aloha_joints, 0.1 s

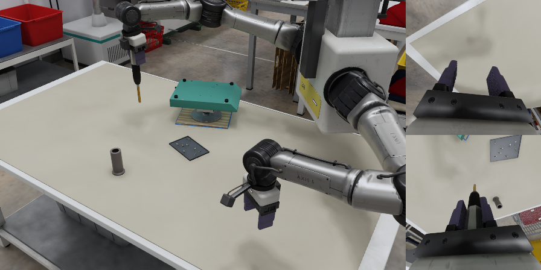R joints 105 28 -102 56 103 -101 -8, 660 -275 354, -10 -7 -99, -58 82 0, 28. L joints 123 89 -132 133 84 -83 -117, 331 404 193, 0 0 -100, 31 -95 0, 62. Torso joints 312. Base. Camera 526 1131 899, -6 -84 -53, -100 8 -1
[2.151, 1.546, -2.311, 2.326, 1.465, -1.442, -2.045, 0.66, 1.840, 0.488, -1.777, 0.978, 1.789, -1.766, -0.143, 0.30, 0.312, 0.000, 0.000, 0.000]

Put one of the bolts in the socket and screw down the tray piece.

[2.152, 1.548, -2.310, 2.326, 1.464, -1.442, -2.046, 0.66, 1.840, 0.486, -1.776, 0.975, 1.790, -1.768, -0.145, 0.00, 0.312, -0.018, -0.023, -0.110]
